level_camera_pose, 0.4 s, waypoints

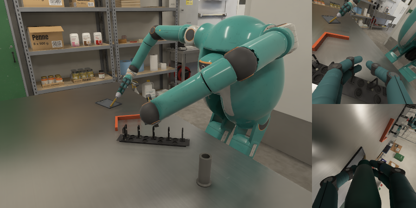R -232 439 1360, -29 43 -85, 39 -76 -52, 26, tips 0 -23 145, 12 20 146, -12 21 146. L -4 397 868, 8 47 88, 97 -23 4, 8, tips 0 13 146, 12 -12 147, -12 -12 146. Base. Camera 1259, -1 36 93, 100 2 0
R442610590471543415539424448026t500500500i500500500m500500500 L499599467508547588597477504008t500500500i500500500m500500500 B500500500

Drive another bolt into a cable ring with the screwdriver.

R441604592471543414502411455012t500528487i500480491m500478491 L499599467508547588597477503008
